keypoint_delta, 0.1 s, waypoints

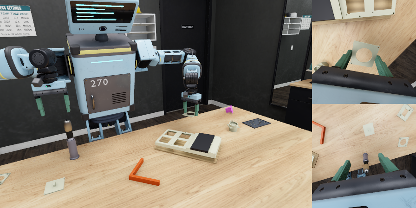R -419 238 702, 0 100 0, -94 0 -34, 83. L 192 408 1053, -1 100 0, -71 -1 71, 69. Base. Camera 1294, -2 31 95, 100 5 0

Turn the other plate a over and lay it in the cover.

R475517498499501502501500497 L477500482507500488494499512 B499500500
